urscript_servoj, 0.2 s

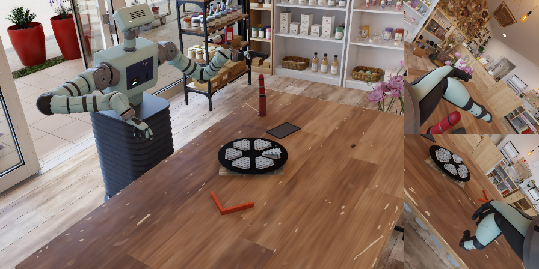R joints 22 91 -11 130 84 -69 62, 451 -319 151, 0 1 -100, 98 18 0, 18, tips 14 18 91, 14 60 92, 5 36 62. L joints 19 45 17 126 26 -68 147, 560 414 318, 94 -34 0, -34 -94 6, 81, tips 13 10 103, 18 -87 105, 3 -89 105. Torso joints 187. Base. Camera 1654 -1322 1007, -58 66 -48, 78 63 -7
servoj([0.3753, 1.5922, -0.1972, 2.2689, 1.4681, -1.1964, 1.0842]) # right
rq_move(198) # right
set_thumb([0.014, 0.018, 0.091]) # right
set_index([0.014, 0.060, 0.092]) # right
set_middle([0.005, 0.036, 0.062]) # right
servoj([0.3285, 0.7831, 0.3027, 2.1988, 0.4520, -1.1889, 2.5633]) # left
rq_move(0) # left
set_thumb([0.013, 0.010, 0.103]) # left
set_index([0.018, -0.087, 0.105]) # left
set_middle([0.003, -0.089, 0.105]) # left
set_torso([0.187])
set_base([0.000, 0.000, 0.0000])

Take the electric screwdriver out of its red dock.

set_thumb([0.013, 0.018, 0.091]) # right
set_middle([0.005, 0.036, 0.063]) # right
servoj([0.3045, 0.7645, 0.3002, 2.2007, 0.4249, -1.1596, 2.5552]) # left
rq_move(1) # left
set_thumb([0.014, 0.009, 0.104]) # left
set_index([0.018, -0.089, 0.105]) # left
set_middle([0.003, -0.090, 0.105]) # left
